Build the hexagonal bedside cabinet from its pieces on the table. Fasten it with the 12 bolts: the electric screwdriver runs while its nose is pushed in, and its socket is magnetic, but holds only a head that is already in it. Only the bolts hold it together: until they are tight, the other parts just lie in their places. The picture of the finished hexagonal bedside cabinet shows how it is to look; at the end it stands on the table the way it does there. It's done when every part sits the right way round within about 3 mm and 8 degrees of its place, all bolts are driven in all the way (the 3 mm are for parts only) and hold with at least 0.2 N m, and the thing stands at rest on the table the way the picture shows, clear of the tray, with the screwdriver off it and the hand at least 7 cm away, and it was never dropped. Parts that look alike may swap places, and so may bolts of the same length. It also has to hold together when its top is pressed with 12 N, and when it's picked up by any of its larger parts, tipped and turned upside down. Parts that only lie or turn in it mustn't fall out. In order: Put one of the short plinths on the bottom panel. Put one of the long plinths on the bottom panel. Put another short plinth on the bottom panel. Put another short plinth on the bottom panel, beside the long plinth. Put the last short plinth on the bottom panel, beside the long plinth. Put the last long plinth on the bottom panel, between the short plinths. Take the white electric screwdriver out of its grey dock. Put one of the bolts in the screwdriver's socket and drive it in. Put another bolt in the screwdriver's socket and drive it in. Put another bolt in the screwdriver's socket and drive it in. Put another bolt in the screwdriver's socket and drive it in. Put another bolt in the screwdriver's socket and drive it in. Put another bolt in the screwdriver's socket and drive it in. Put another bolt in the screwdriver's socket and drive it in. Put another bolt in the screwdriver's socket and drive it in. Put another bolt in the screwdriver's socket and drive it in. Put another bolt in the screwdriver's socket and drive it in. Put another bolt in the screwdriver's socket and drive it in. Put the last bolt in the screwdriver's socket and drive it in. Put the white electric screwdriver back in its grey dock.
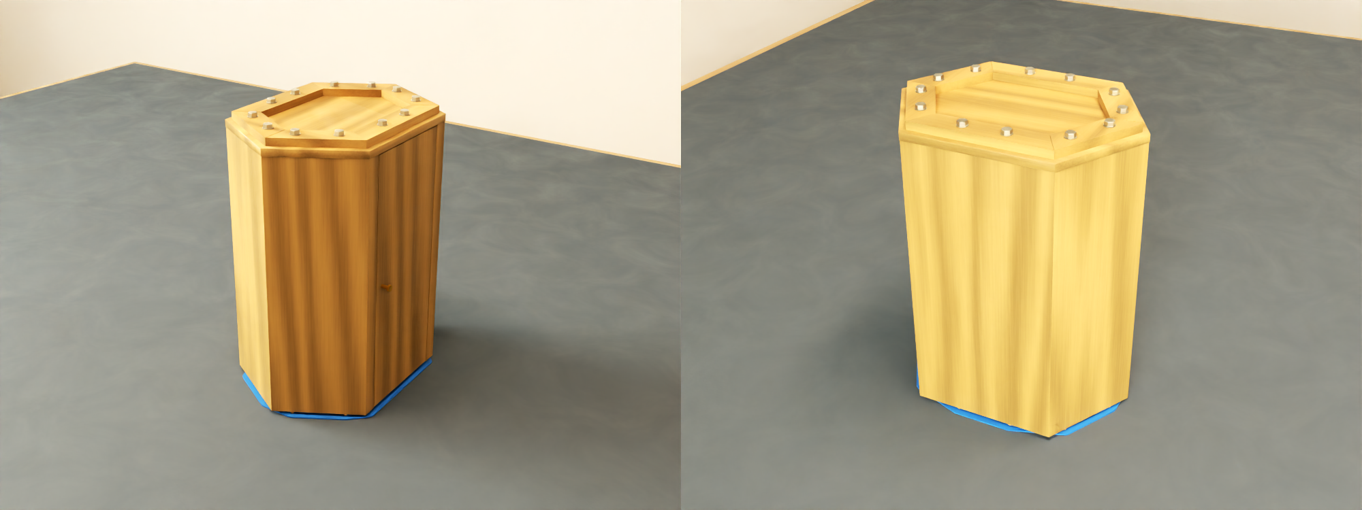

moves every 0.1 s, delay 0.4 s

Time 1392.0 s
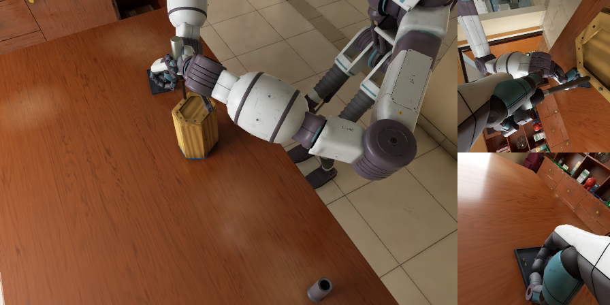C557 R432754501498600501411498545000t524546633i527571635m509554593e467639584 L446675444412540526469493405000t585383597i531458586m507459572e584660359

hold
R500501500 L501505499
R500502500
hold
R500502499 L500505500
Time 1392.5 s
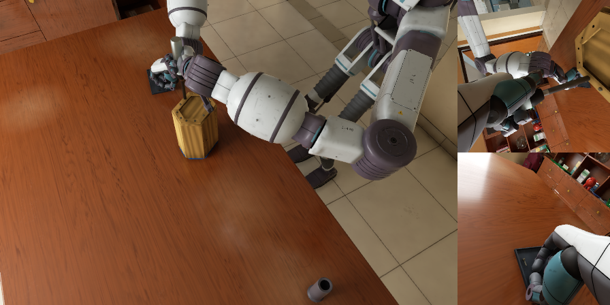C557 R432754501498600501411498545000t524546633i527571635m509554593e467639584 L445675444412540526468493405000t585383597i531458586m507459572e584661359

R500503499t500502500i500498500
Rt500504501i501496501
R500503500
Rt499503500i500496501 L500505499
Rt500501499i500499500m500500499
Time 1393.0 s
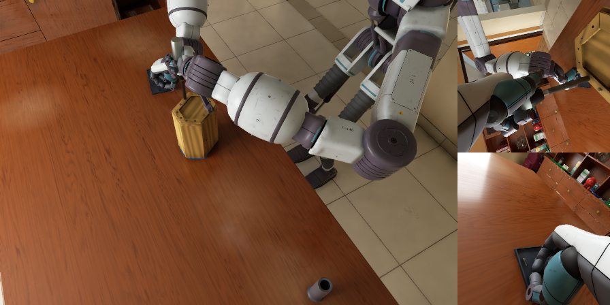C557 R432755501498600501411498545000t524546633i527571635m509554593e467639584 L446675444412540526469493405000t585383597i531458586m507459572e584661359

R500503500t500503498i500498499m500500496
hold
R500502500i500498499m500500496 L501505499
Rm500500496
Rm500500496
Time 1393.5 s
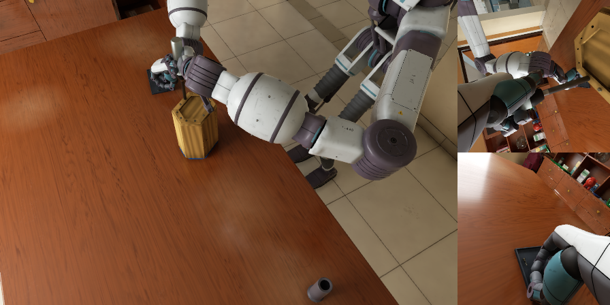C557 R432755501498600500411498545000t524550633i528566635m509554593e467639584 L446676444412540526468493405000t585383597i531458586m507459572e584661359

Rm500500497 L500505500
R500503500m500500498
hold
hold
R500502500
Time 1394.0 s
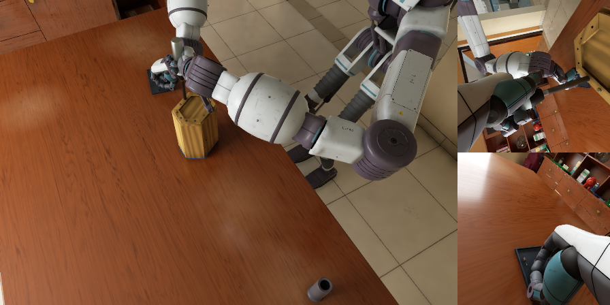C557 R432755501498600501411498545000t524550633i528566634m509554586e467639584 L446676443412540526469493405000t585383597i531458586m507459571e584661359

hold
Rm500500499
hold
hold
hold
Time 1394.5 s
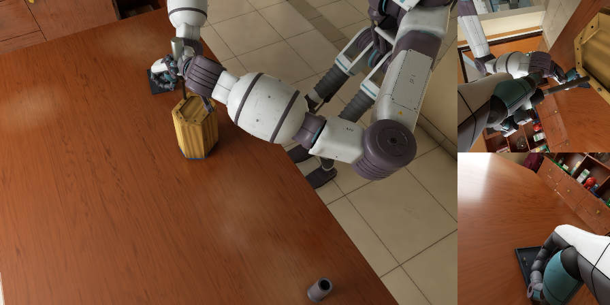C557 R432755501498600501411498545000t524550633i528566634m509554584e467639584 L446676444412540526468493405000t585383597i531458586m507459571e584661359

hold
Re510557530
hold
R498503505t501503499
Ri500497499m500501499
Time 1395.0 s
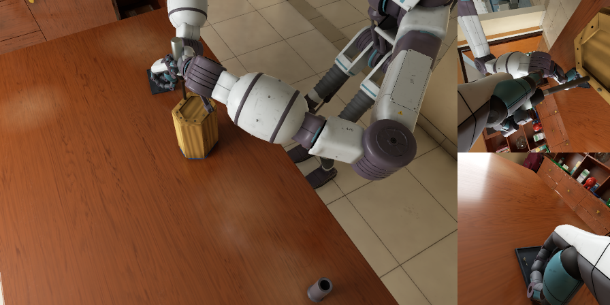C557 R432755501498600501411498545000t524550633i528566634m509554583e467639584 L446676444412540526468493405000t585383597i531458586m507459571e584661359

hold
hold
hold
Rm500499501
hold
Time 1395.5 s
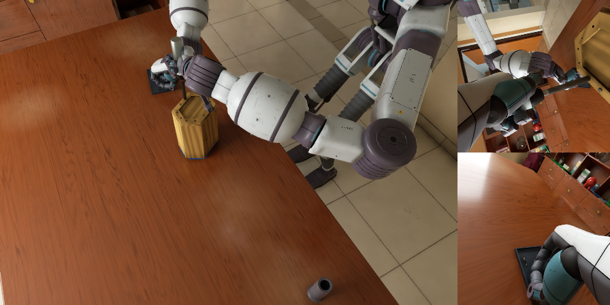C557 R432755501498600501411498545000t524550633i528566634m509555583e470653592 L445676444412540526468493405000t585383598i531458586m507459571e584661359

hold
hold
hold
hold
hold
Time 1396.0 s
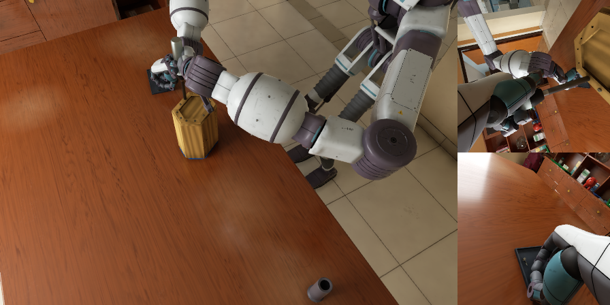C557 R432755501498600501411498545000t524550633i528566635m509555583e470653592 L446676444412540526468493405000t585383598i531458586m507459571e584661359

hold
hold
hold
hold
hold
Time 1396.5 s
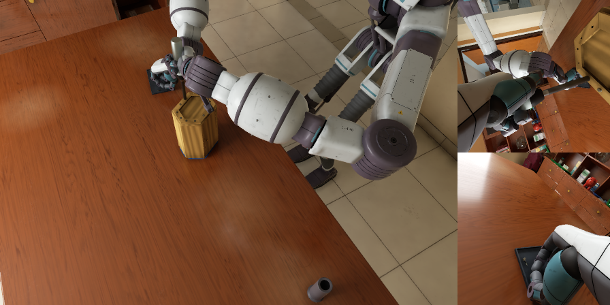C557 R432755501498600501411498545000t524550633i528566635m509554583e470653592 L446676444412540526468493405000t585383598i531458586m507459571e584661359

L501505498
R499501500 L502504495504500502500
R499499500 L504502491507500504500
R499495500 L507501486512500506500
R500491501 L509499482516500508500
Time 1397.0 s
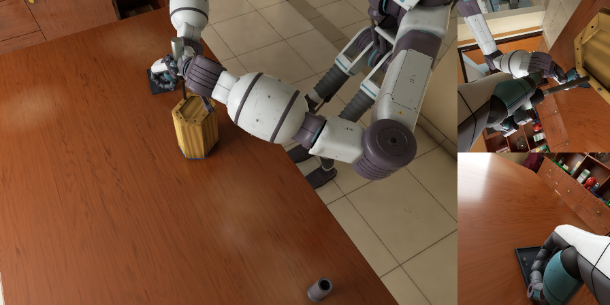C557 R432755501498600501411498545000t524550633i528566635m509554583e470653592 L446676444412540526468493405000t585383598i531458586m507459571e584661359

R501487503 L511500478518500510500
R502486504 L512500478518500510500
R501486504 L512502479517500510500
R502488504 L510503482515500508500
R502491503 L507501487510500506500
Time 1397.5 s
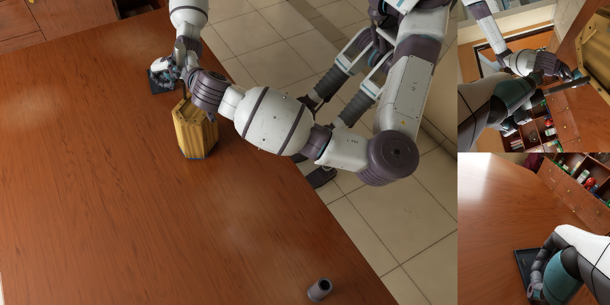C557 R432753501498600501411498545000t524550633i528566635m509554583e470652593 L448674439410530531469505405000t585383598i531458586m507459571e590671359

R501494502 L504498493505500503500
R500497501 L502495496
R500499501 L501493498
L501493499
L501495500
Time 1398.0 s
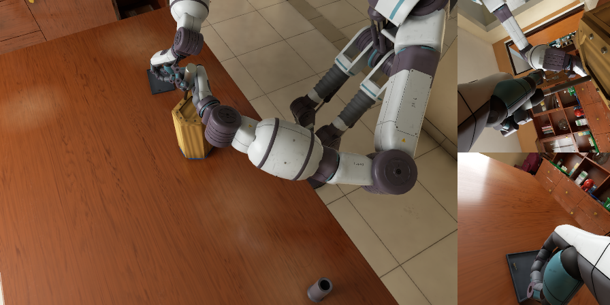C557 R433747503498600501411498545000t524550633i528566635m509554583e471649597 L452672430407507536467525409000t585383598i532458586m507459571e600693363

L501497500500500500500
hold
L500499500
hold
hold
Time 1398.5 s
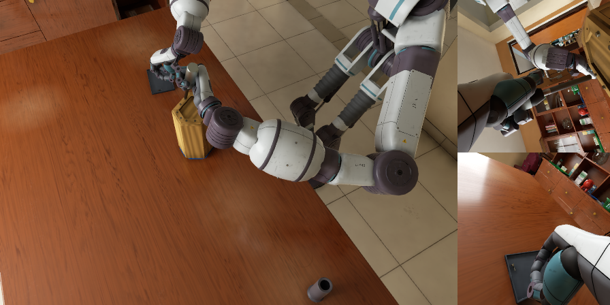C557 R433746503498600501411498545000t524550633i528566635m509554583e471649597 L453670429407506536467526409000t585383598i532458586m507459572e601693363

L500500500
hold
hold
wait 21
Rt501502499
hold
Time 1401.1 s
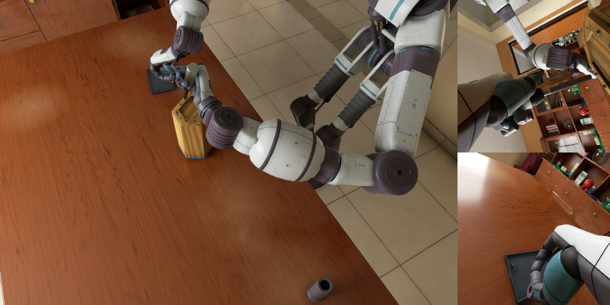C557 R433746503498600501411498545000t524550633i528566635m509554583e471649597 L453669428407505536467526409000t585383598i532458586m507459572e601693363

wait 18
R500498500499501498500 L500496501499500499500
R500495500498503496500 L499493502
R499492500497505493500 L497487508497501498500
R498490501496507491500 L493483516495502497500
R498487501495509488500 L488479526492503496500
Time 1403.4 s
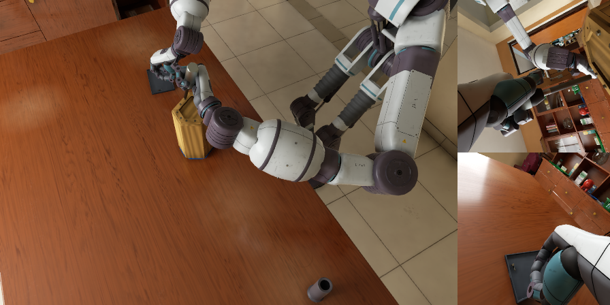C557 R433746503498600501411498545000t524550633i528566635m509554583e471649597 L453669429407505536467526409000t585383598i532458586m507459572e601693363

R499486500494511486500 L484480535490504495500
R499485500493512485500 L480481543489504495500
R499485501493512485500 L478484548488504494500
R499485501493512485500t501503498i501497498m500501499 L477487550488504494500
R500485501494513485500m500501498 L477490549488505494500
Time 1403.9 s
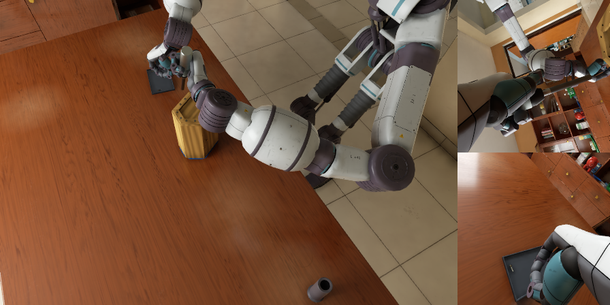C557 R433741503514599493418515555000t524550633i528566635m509554583e472648599 L449662436408511538464520409000t585383598i532458586m507459572e595685362

R501486500494513486500m500501498 L478495548489504494500
R501486499494513486500m500500498e501497502 L479497545489504494500
R501486499494513486500t500504498i500496498 L483501539491503495500
R502485499494514486500m500500498 L487503532492503496500
R503487499494514486500 L491508522494502496500
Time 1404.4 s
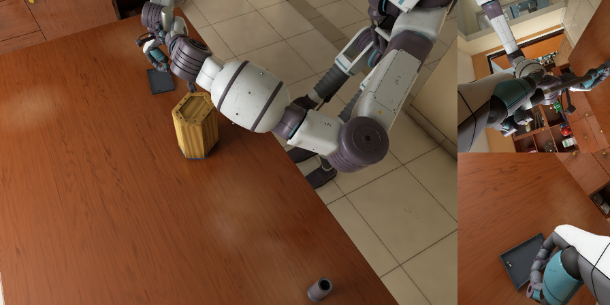C557 R434733503535591476439541568000t525550633i528566635m509555582e472647601 L438657461413526542458504409000t585383598i532458586m507459572e573666366

R502487498494514487500 L493506514496501498500
R503488499495514487500 L497507506
R504489499495514486500 L500505503499500499500
R504488498494514486500
R505488498495514486500 L500500500
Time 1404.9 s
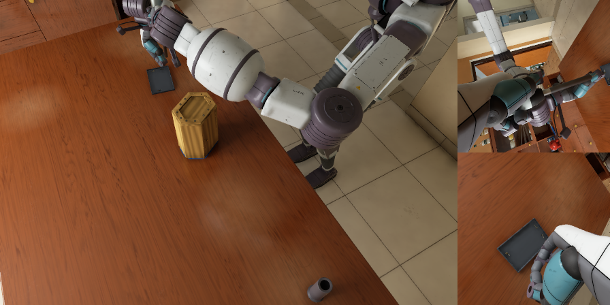C557 R435725501547577457469560574000t524550633i528566635m509556579e473647603 L430659478417537542454495412000t585383598i532458586m507459572e556654376

R505489498495514487500
R505489498495514487500
R504489497495514487500
R505489497496514486500e503502507
R506490496496515486500
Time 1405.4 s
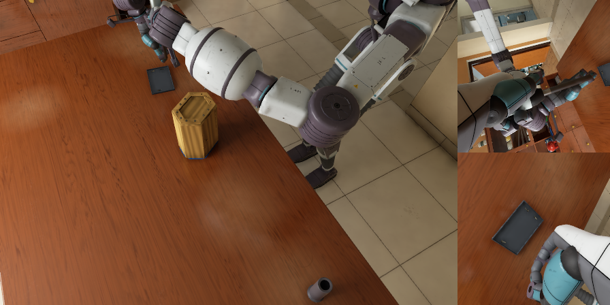C557 R438719499550560438504570572000t524550633i528566635m509556579e474649606 L430661479417538541453494412000t585383598i532458586m507459572e555653377

R506489495496515486500
R506489495496514486500
R506489495496514486500
R506490495496514487500
R507490495496514487500
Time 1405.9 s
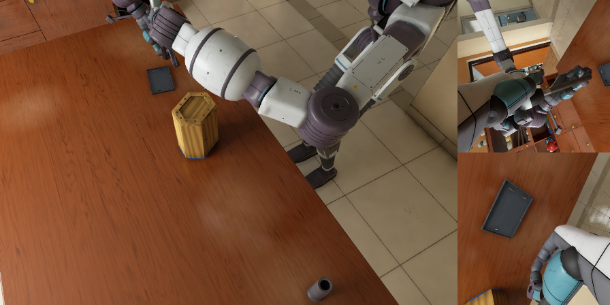C557 R440712497544544422538570561000t524550633i528566635m509556579e476651610 L430661479417538541453494412000t585383598i532458586m507459572e554654377

R506489495496514486500
R506490494496515486500
R507491492496514486500
R507491492496514486500e507502512
R507491492497514485500
